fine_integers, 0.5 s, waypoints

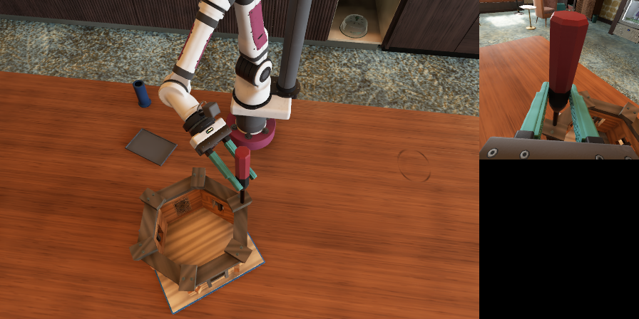R 364 16 304, 58 70 -42, 76 -64 0, 30. Camera 707 46 936, -53 -6 -85, -12 99 0
36386,1585,30433,-21033,-9737,-13447,2953

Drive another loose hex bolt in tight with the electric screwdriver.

36319,1630,30109,-21075,-9785,-13435,18
